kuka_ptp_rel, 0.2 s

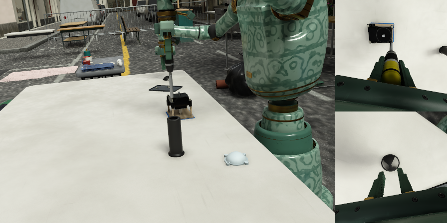R joints 24 60 -3 86 103 -123 0, 436 -545 71, 0 0 -100, -65 76 0, 30. L joints 121 34 -107 99 135 -98 81, 514 155 246, 3 -1 -100, 18 98 0, 31. Torso joints 274. Base. Camera 680 1366 428, -11 -95 -31, -99 14 -8

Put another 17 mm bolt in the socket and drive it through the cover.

L: PTP_REL {A1 -0.11, A2 0.04, A3 -0.02, A4 0.10, A5 -0.18, A6 0.12, A7 0.02}
L: GRIP(21.2)
